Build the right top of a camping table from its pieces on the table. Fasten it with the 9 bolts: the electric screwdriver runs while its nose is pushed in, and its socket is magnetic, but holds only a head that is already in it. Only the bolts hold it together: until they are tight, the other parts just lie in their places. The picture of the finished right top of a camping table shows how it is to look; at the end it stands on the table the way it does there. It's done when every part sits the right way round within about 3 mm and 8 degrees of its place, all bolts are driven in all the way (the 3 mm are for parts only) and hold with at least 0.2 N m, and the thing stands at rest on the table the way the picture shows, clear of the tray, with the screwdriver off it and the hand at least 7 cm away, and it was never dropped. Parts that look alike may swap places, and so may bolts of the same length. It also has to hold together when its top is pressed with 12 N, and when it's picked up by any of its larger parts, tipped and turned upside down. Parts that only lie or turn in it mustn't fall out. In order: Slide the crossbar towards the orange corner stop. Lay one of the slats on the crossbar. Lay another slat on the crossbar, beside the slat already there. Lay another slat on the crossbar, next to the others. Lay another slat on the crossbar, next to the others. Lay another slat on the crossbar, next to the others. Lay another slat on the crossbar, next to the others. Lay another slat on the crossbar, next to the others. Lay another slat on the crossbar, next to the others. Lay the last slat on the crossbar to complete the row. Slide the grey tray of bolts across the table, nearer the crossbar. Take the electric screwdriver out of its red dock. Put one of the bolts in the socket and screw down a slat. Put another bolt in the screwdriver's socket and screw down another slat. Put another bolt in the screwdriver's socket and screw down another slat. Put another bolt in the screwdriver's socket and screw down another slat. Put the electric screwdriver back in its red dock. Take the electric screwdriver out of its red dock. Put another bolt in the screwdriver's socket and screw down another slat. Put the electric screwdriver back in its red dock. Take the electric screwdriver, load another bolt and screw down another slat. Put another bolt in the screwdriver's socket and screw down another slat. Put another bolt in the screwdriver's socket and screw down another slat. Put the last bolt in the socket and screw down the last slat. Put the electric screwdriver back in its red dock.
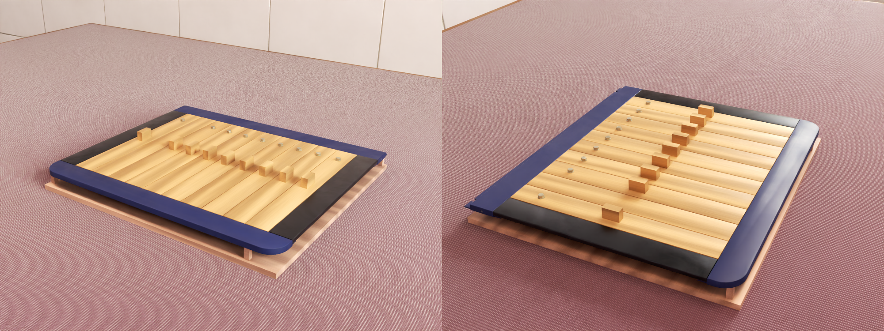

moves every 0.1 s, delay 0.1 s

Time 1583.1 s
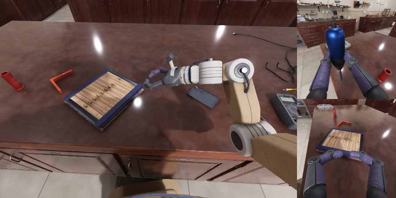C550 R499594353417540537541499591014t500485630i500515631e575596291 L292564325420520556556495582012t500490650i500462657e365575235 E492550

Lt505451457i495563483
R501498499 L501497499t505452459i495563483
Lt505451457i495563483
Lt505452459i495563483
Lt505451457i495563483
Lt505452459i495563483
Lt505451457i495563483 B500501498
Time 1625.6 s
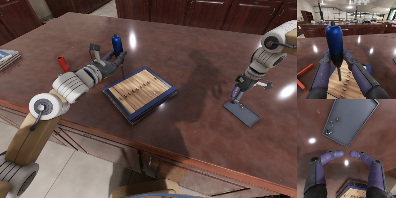C550 R602626352494600498456496411012t500486630i500514631e609537302 L474575367551510586586495449026t500495651i500453656e411598267 E492550

R538509494501489495500 Lt501444450i500578480
R529514493500491496500 Lt501443449i500576481
R518514495500494498500 Li500578480
R509513496 Lt501444450i500576481
R503509497501499499500 Lt501443449i500578480
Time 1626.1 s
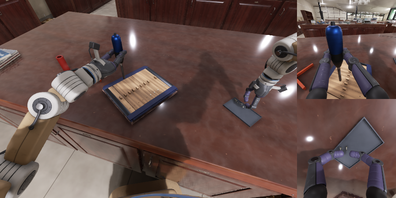C550 R618633350500600498471498404012t500486630i500514631e611541301 L474575367551510586586495449026t500495651i500453656e411598267 E492550

R500505498 Li500576481
R499502498 Lt501444450i500578480
Lt501443449i500576481
R499498498 Li500578480
Lt501444450i500576481
Lt501443449i500578480
Li500576481
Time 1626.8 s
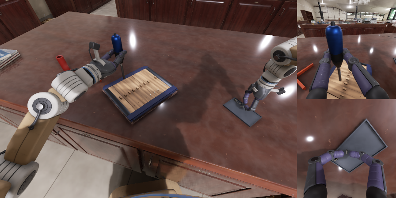C550 R619635350501600499471499404012t500486630i500514631e611542300 L474575367551510586586495449026t500495651i500453656e411598267 E492550

Lt501444450i500578480
Lt501443449i500576481
Li500578480
Lt501444450i500576481
Lt501443449i500578480
Li500576481
Lt501444450i500578480
Lt501443449i499576481
Li500578480
Lt501444450i499576481
Lt501443449i500578480
Li499576481
Lt501444450i499578480
Lt501443449i499576481
Li499578480
Lt501444450i499576481
Lt501443449i499578480
Li499576481
R498500498500499500500 Lt501444450i499578480
R497502499500497500500 Lt501443449i499576481
R496505499500496499500 Li499578480
R496506498501496499500 Lt501444450i499576481
R497504498 Lt501443449i499578480
Li499576481
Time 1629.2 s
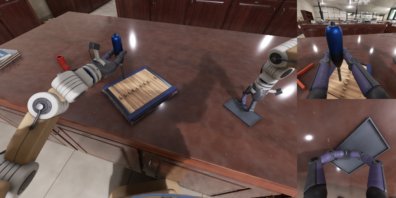C550 R618638350501600499476499403012t500486630i500514631e611544301 L474575367551510586586495449026t500495651i500453656e411598267 E492550

R499499499 Lt501444450i499578480
Rt500504500i500495500 Lt501443449i499576481
Li499578480
Rt500504500i500495500 Lt501444450i499576481
Rt500504500i500495500 Lt501443449i499578480
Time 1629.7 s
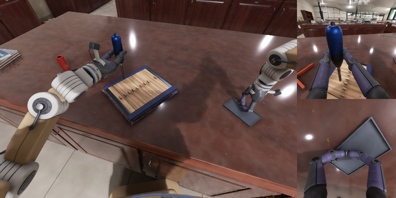C550 R618638350501600499476500403006t500488630i500511631e611544301 L474575367551510586586495449026t500495651i500453656e411598267 E492550

Ri500495500 Li499576481
Rt500501500i500498500 Lt501444450i499578480
Rt500501498i500496497 Lt501443449i499576481
Li499578480
R499498498t500502498i500495497 Lt501444450i499576481
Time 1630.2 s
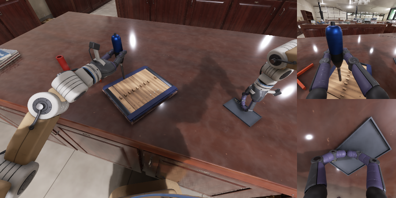C550 R618638350501600499476500403001t500490630i500508631e611544301 L474575367551510586586495449026t500495651i500453656e411598267 E492550

Rt500503499i500496498 Lt501443449i499578480
Li499576481
Lt501444450i499578480
Lt501443449i499576481
Li499578480
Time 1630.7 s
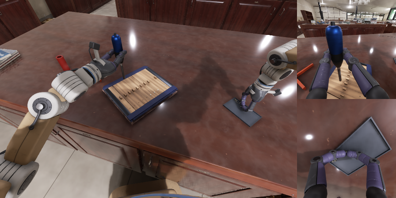C550 R618638350501600499476500403001t500490630i500508631e611544301 L474575367551510586586495449026t500495651i500453656e411598267 E492550

Lt501444450i499576481
R499498495 Lt501443449i499578480
R500498492 Li499576481
R500497490 Lt501444450i499578480
R500497489500499500500 Lt501443449i499576481
R499498488 Li499578480
R500499488 Lt501444450i499576481
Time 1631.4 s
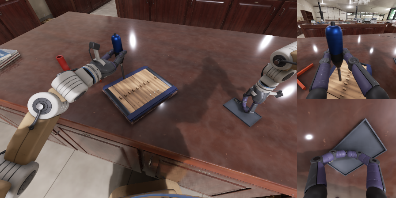C550 R618638347501600499476500403001t500490631i500508631e614543298 L474575367551510586586495449026t500495651i500453656e411598267 E492550

R500498488 Lt501443449i499578480
R500498488 Li499576481
R500498488t500503498 Lt501444450i499578480
R500498489 Lt501443449i499576481
R499498492i500496498 Li499578480
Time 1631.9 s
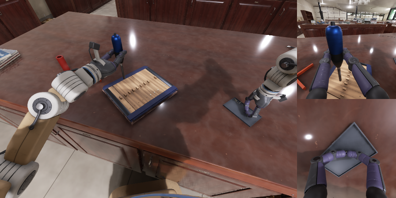C550 R618638341502600499477500403001t500490630i500508631e619542293 L474575367551510586586495449026t500495651i500453656e411598267 E492550

R499498494t500502499i500497499 Lt501444450i499576481
Rt500501500i500499500 Lt501443449i499578480
Rt500498500i500502500 Li499576481
Rt500496500i500504500 Lt501444450i499578480
Rt500494500i500507500 Lt501443449i499576481
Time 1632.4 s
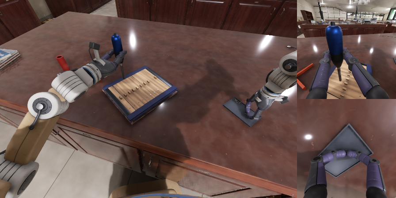C550 R618638339501600499477500403003t500489630i500509631e621542292 L474575367551510586586495449026t500495651i500453656e411598267 E492550

Li499578480
Ri500504499 Lt501444450i499576481
Lt501443449i499578480
Li499576481
Lt501444450i499578480
Lt501443449i499576481
Li499578480
R500497499 Lt501444450i499576481
R499495499 Lt501443449i499578480
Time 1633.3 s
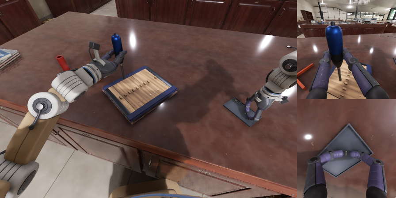C550 R618638339501600499477499403015t500484631i500515630e621542292 L474575367551510586586495449026t500495651i500453656e411598267 E492550

R498494499 Li499576481
R496493499 Lt501444450i499578480
R496492499 Lt501443449i499576481
Li499578480
Lt501444450i499576481
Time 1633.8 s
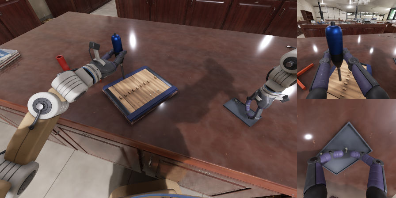C550 R617636340501600499477500403015t500484631i500515630e621541291 L474575367551510586586495449026t500495651i500453656e411598267 E492550

Lt501443449i499578480
Li499576481
Lt501444450i499578480
Lt501443449i499576481
Li499578480
Lt501444450i499576481
Lt501443449i499578480
Li499576481
Lt501444450i499578480
Lt501443449i499576481
Li499578480
Lt501444450i499576481
Lt501443449i499578480
Lt501444449i499576481
Lt501444450i499578480
Lt501444449i499576481
Lt501444449i499578480
Lt501444450i499576481
Lt501444449i499578480
Lt501444449i499576481
Lt501444450i499578480
Lt501444449i499576481
Lt501444449i499578480
Lt501444450i499576481
Lt501444449i499578480
R499500499 Lt501444449i499576481
R500501499500500501500 Lt501444450i499578480
R500502499 Lt501444449i499576481
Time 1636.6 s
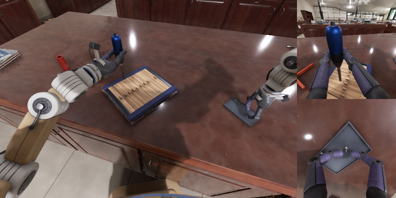C550 R617636340501600499477499403015t500484631i500515630e621541292 L474575367551510586586495449026t500495651i500453656e411598267 E492550

R500502499 Lt501444449i499578480
R499502499 Lt501444450i499576481
R499502499 Lt501444449i499578480
R499501499 Lt501444449i499576481
R500500499 Lt501444450i499578480
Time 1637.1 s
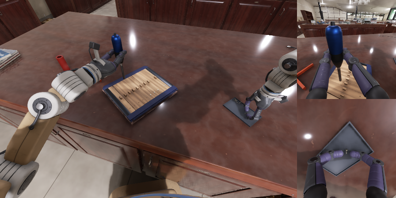C550 R617638340500600499477499403015t500484631i500515630e620542292 L474575367551510586586495449026t500495651i500453656e411598267 E492550

R500500499 Lt501444449i499576481
R499500498 Lt501444449i499578480
R498500498 Lt501444450i499576481
R499500498 Lt501444450i499578480
Lt501444450i499576481
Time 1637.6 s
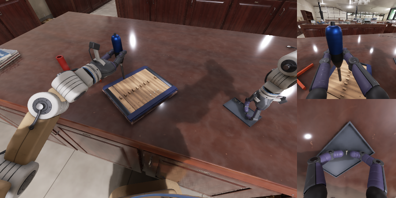C550 R617639340500600499477499403014t500485630i500515630e620543292 L474575367551510586586495449026t500495651i500453656e411598267 E492550

R499498499 Lt501444450i499578480
Lt501444450i499576481
Lt501444450i499578480
Lt501444449i499576481
Lt501444449i499578480
Lt501444449i499576481
Lt501444449i499578480
Lt501444449i499576481
Lt501444449i499578480
Lt501444449i499576481
R500500498 Lt501444450i499578480
R500502498t500502500i500499500 Lt501444449i499576481
R500504498t500502499i500498499 Lt501444450i499578480
R499505498t500506498i500493497 Lt501444449i499576481
Rt500508496i500488494 Lt501444450i499578480
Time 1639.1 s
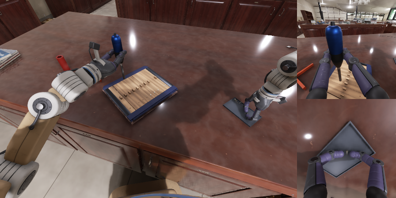C550 R618640340500600499477500403011t500487628i500514629e620543293 L474575367551510586586495449026t500495651i500453656e411598267 E492550

R500504498t500508497i500487494 Lt501444449i499576481
R500503497i500491497 Lt501444450i499578480
R500503497t500502501i500496500 Lt501444449i499576481
R500504497t500498503i500502503 Lt501444450i499578480
R500505497t500497504i500504504 Lt501444449i499576481
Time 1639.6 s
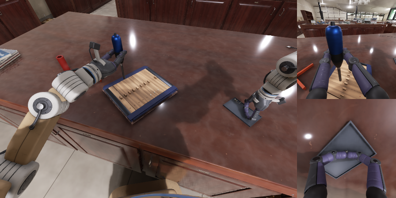C550 R618640340500600499477500403000t500492625i500507626e620543293 L474575367551510586586495449026t500495651i500453656e411598267 E492550

Ri500505504 Lt501444450i499578480
Rt500496504 Lt501444449i499576481
R500506497t500498503i500502503 Lt501444450i499578480
Rt500499503i500500502 Lt501444449i499576481
Rt500501503i500499502 Lt501444450i499578480
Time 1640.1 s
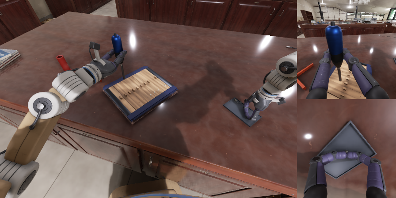C550 R618641341500600500477500403000t500492625i500507625e620544293 L474575367551510586586495449026t500495651i500453656e412598268 E492550

Rt500501502i500498501 Lt501444449i499576481
R500505497i500497501 Lt501444450i499578480
Rt500502502 Lt501444449i499576481
Rt500502501i500496500 Lt501444450i499578480
Rt500503501i500495499 Lt501444449i499576481
R500506497i500494499 Lt501444450i499578480
Rt500504500i500493498 Lt501444449i499576481
Lt501444450i499578480
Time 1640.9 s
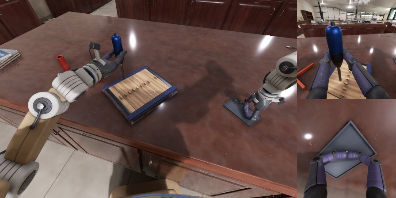C550 R618640341500600500477500403000t500493625i500508626e620544293 L474575367551510586586495449026t500495651i500453656e412598268 E492550

Lt501444449i499576481
Lt501444450i499578480
Lt501444449i499576481
R500505497 Lt501444450i499578480
R500504497 Lt501444449i499576481
R500503497 Lt501444450i499578480
R500501497 Lt501444449i499576481
R500501497 Lt501444450i499578480
R500500497t500503500i500494498 Lt501444449i499576481
Rt500501501i500497500 Lt501444450i499578480
R500500497t500500502i500500501 Lt501444449i499576481
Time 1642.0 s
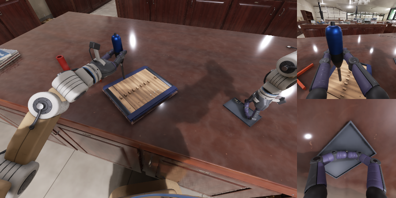C550 R618640340500600499477499403000t500493626i500507627e620543293 L474575367551510586586495449026t500495651i500453656e411598267 E492550

Rt500500501i500499500 Lt501444450i499578480
Rt500502501i500497500 Lt501444449i499576481
R500500498t500502500i500496499 Lt501444450i499578480
Rt500503500i500495499 Lt501444449i499576481
R500500497t500504499i500494498 Lt501444450i499578480
Ri500493497 Lt501444449i499576481
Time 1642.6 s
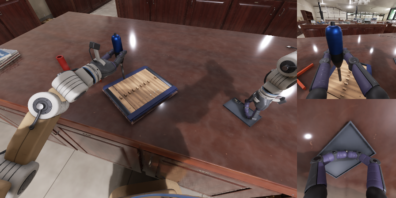C550 R618640340500600499477499403000t500493627i500508628e620543293 L474575367551510586586495449026t500495651i500453656e411598267 E492550

R500500497t500505498i500492496 Lt501444450i499578480
Rt500506497i500491495 Lt501444449i499576481
Lt501444450i499578480
R499499498i500490494 Lt501444449i499576481
Rt500507496i500489494 Lt501444450i499578480
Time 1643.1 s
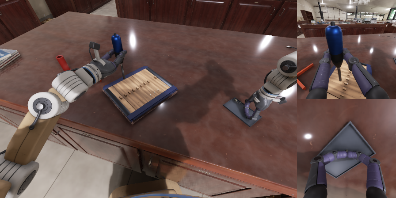C550 R618640340500600499477499403000t500493628i500507628e620543292 L474575367551510586586495449026t500495651i500453656e411598267 E492550

Ri500488493 Lt501444449i499576481
Rt500508496 Lt501444450i499578480
Rt500508495i500487492 Lt501444449i499576481
Rt500509494 Lt501444450i499578480
Ri500486491 Lt501444449i499576481
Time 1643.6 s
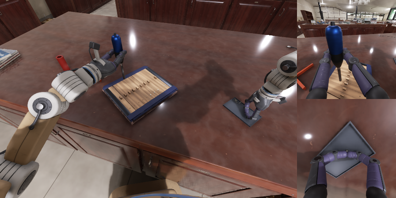C550 R618640340500600499477499403000t500493628i500507628e620543293 L474575367551510586586495449026t500495651i500453656e411598267 E492550

R500499498t500509494i500485490 Lt501444450i499578480
Rt500510494i500484490 Lt501444449i499576481
R499499498t500510493i500484489 Lt501444450i499578480
R499499498i500483488 Lt501444449i499576481
Rt500510493i500482488 Lt501444450i499578480
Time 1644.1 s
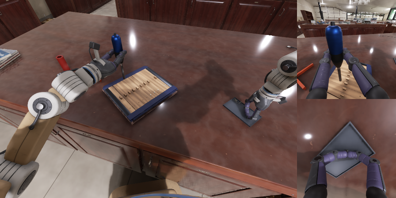C550 R618639340500600499477499403000t500494628i500507628e620543292 L474575367551510586586495449026t500495651i500453656e411598267 E492550

Rt500511493i500482487 Lt501444449i499576481
Rt500511492i500481486 Lt501444450i499578480
R499498499t500511493i500482487 Lt501444449i499576481
Rt500508495i500485490 Lt501444450i499578480
R499496499t500506497i500488493 Lt501444449i499576481
R499495498t500504498i500492495 Lt501444450i499578480
R499494498t500501499i500496497 Lt501444449i499576481
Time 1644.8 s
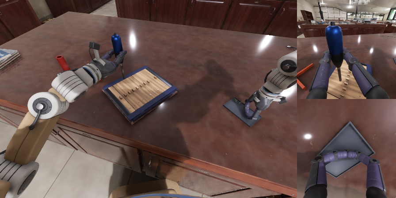C550 R618639340500600499477499403000t500494628i500507629e620543292 L474575367551510586586495449026t500495651i500453656e411598267 E492550

R499493499t500502499 Lt501444450i499578480
R499492499i500495496 Lt501444449i499576481
R499493499t500504498i500493496 Lt501444450i499578480
R499494499 Lt501444449i499576481
Rt500505498i500491495 Lt501444450i499578480
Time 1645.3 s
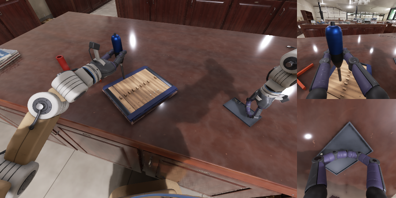C550 R618637340500600499477499403000t500494628i500507629e621541292 L474575367551510586586495449026t500495651i500453656e411598267 E492550

Rt500505497i500491494 Lt501444449i499576481
Rt500506496i500490493 Lt501444450i499578480
Ri500489493 Lt501444449i499576481
Rt500507496i500488492 Lt501444450i499578480
Lt501444449i499576481
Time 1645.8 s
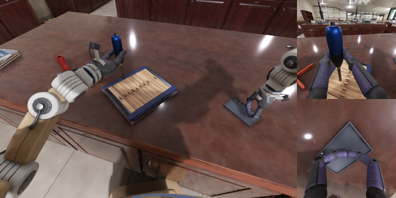C550 R618636340500600499477499403000t500494629i500507629e621541292 L474575367551510586586495449026t500495651i500453656e411598267 E492550

Rt500507495i500487491 Lt501444450i499578480
Ri500486490 Lt501444449i499576481
Rt500508495 Lt501444450i499578480
Rt500509494i500485489 Lt501444449i499576481
Ri500484489 Lt501444450i499578480
Rt500508495i500485490 Lt501444449i499576481
Rt500506496i500489492 Lt501444450i499578480
Rt500503498i500493495 Lt501444449i499576481
Rt500501499i500496497 Lt501444450i499578480
Lt501444449i499576481
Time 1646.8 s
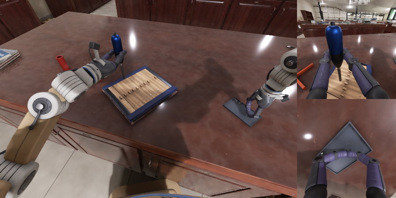C550 R617636340500600499477499403000t500494629i500507629e621541292 L474575367551510586586495449026t500495651i500453656e411598267 E492550

Lt501444450i499578480
Lt501444449i499576481
Rt500501500 Lt501444450i499578480
Rt500502500 Lt501444449i499576481
Lt501444450i499578480
Lt501444449i499576481
Lt501444450i499578480
Lt501444449i499576481
Lt501444450i499578480
Lt501444449i499576481
Lt501444450i499578480
Lt501444449i499576481
Lt501444450i499578480
Lt501444449i499576481
Lt501444450i499578480
Lt501444449i499576481
Lt501444450i499578480
Lt501444449i499576481
Lt501444450i499578480
Rt500501500 Lt501444449i499576481
Lt501444450i499578480
Lt501444449i499576481
Lt501444450i499578480
Lt501444449i499576481
Lt501444450i499578480
Lt501444449i499576481
Lt501444450i499578480
Lt501444449i499576481
Lt501444450i499578480
Lt501444449i499576481
Ri500495497 Lt501444450i499578480
Lt501444449i499576481
Lt501444450i499578480
Lt501444449i499576481
Lt501444450i499578480
Lt501444449i499576481
Lt501444450i499578480
Lt501444449i499576481
Lt501444450i499578480
Lt501444449i499576481
Lt501444450i499578480
Lt501444449i499576481
Lt501444450i499578480
Lt501444449i499576481
Lt501444450i499578480
Lt501444449i499576481
Lt501444450i499578480
Lt501444449i499576481
Lt501444450i499578480
Lt501444449i499576481
Lt501444450i499578480
Lt501444449i499576481
Lt501444450i499578480
Lt501444449i499576481
Lt501444450i499578480
Lt501444449i499576481
Lt501444450i499578480
Lt501444449i499576481
Lt501444450i499578480
Lt501444449i499576481
Lt501444450i499578480
Lt501444449i499576481
Lt501444450i499578480
Lt501444449i499576481
Lt501444450i499578480
Lt501444449i499576481
Lt501444450i499578480
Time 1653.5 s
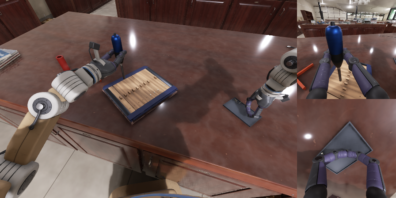C550 R617636340500600499477499403000t500495629i500507629e621541292 L474575367551510586586495449026t500495651i500453656e411598267 E492550

Lt501444449i499576481
Lt501444450i499578480
Lt501444449i499576481
Lt501444450i499578480
Lt501444449i499576481
Lt501444450i499578480
Lt501444449i499576481
Lt501444450i499578480
Lt501444449i499576481
Lt501444450i499578480
Lt501444449i499576481
Lt501444450i499578480
Lt501444449i499576481
Lt501444450i499578480
Lt501444449i499576481
R499496498 Lt501444450i499578480
R499494498500501500500 Lt501444449i499576481
R497492498499503500500 Lt501444450i499578480
R494491497499506500500 Lt501444449i499576481
R489490497499511500500 Lt501444450i499578480
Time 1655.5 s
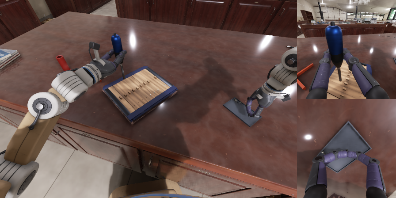C550 R617634340500600498474498403000t500495629i500507629e621541292 L474575367551510586586495449026t500495651i500453656e411598267 E492550

R485490496499517501500 Lt501444449i499576481
R480490495498522502500 Lt501444450i499578480
R477490495498525503500 Lt501444449i499576481
R472492495497530504500 Lt501444450i499578480
R467494494497536505500 Lt501444449i499576481
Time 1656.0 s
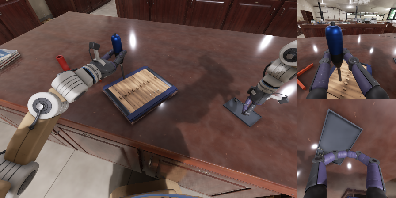C550 R607630338496600497441495419000t500495629i500507629e621540291 L474575367551510586586495449025t500495651i500453656e411598267 E492550

R464495496497538507500 Lt501444450i499578480
R463495497496539508500 Lt501444449i499576481
R465496498496536509500 Lt501444450i499578480
R465498498496535510500e501505499 Lt501444449i499576481
R466498499496534511500 Lt501444450i499578480
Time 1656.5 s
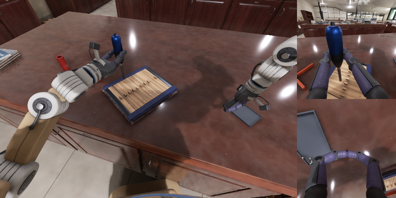C550 R589628338481598498405481473000t500495629i500507629e621542291 L474575367551510586586495449026t500495651i500453656e411598267 E492550

R466498500496534512500 Lt501444449i499576481
R466498501496533513500 Lt501444450i499578480
R469499500495531513500 Lt501444449i499576481
R470498499495531514500 Lt501444450i499578480
R469498500495531515500 Lt501444449i499576481
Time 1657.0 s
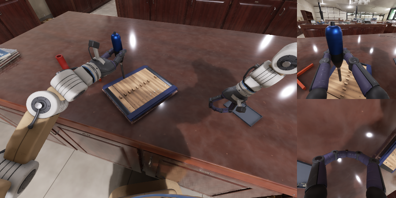C550 R570627338460591508416460537000t500495629i500506629e624547288 L474573367551510586586495449026t500495651i500453656e411598268 E492550

R471499500494530515500 Lt501444450i499578480
R471499500493530516500 Lt501444449i499576481
R472499500493529516500e503509493 Lt501444450i499578480
R474499501493527516500 Lt501444448i499576481
R473499501493528516500 Lt501444449i499578480
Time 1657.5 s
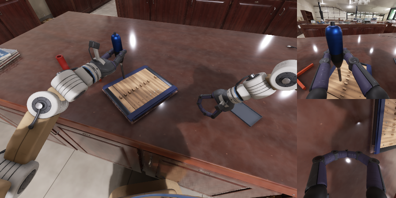C550 R557628339446582521454450574000t500495629i500506629e626552284 L474574367551510586586495449026t500495651i500453656e411598268 E492550

R472499501493528516500 Lt501444449i499576481
R472498501493527516500t500501500 Lt501444449i499578480
R473498501493525516500i500496497 Lt501444450i499576481
R473499502493525515500 Lt501444449i499578480
R473499503493525515500i500497499 Lt501444449i499576481
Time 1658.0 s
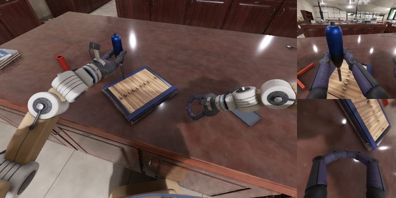C550 R543628341439569539508457590000t500494629i500505629e626558283 L474575367551510586586495449025t500495651i500453656e411598267 E492550

R472499503494524515500t500502499 L500498499t501444450i499577480
R473498504495522514500e487518507 L501499498499500500500t501444450i499576481
R474498504496520512500 L505500498498500499500t501444450i499577479
R475498505498517511500t500503499 L509502497496499498500t501444450i499576481
R475499505499516510500 L514505497494499497500t501444449i499577479
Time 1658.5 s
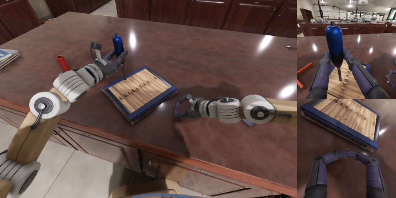C550 R528628345443559557555475580000t500495629i500505629e619570286 L476576367551512585586492450025t500495651i500453656e413598268 E492550

R476499506499515510500 L519506496492498496500t501444449i499576481
R476500506499514509500i500496498 L523508496490498495500t501444450i499577479
R477499506500513509500e476521506 L526510495489498494500t501444450i499576481
R477499507501512508500 L527511495489498494500t501444450i499577479
R476500507502511508500 L526511495489498494500t501444449i499576481
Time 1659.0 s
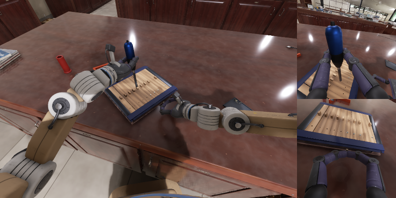C550 R517628348449551569574486566000t500495630i500505630e610579288 L487581365550521584586477455025t500495651i500453656e422599269 E492550

R476500507502511508500 L522512496491498495500t501444449i499577479
R477501507502510508500 L518511497493499496500t501444449i499576481
R481501506502508507500 L511511497495499498500t501444450i499577479e508500502
R483502505502507506500 L508512497496499498500t501444450i499576481
R487504503502505504500 L504510498t501444450i499577479
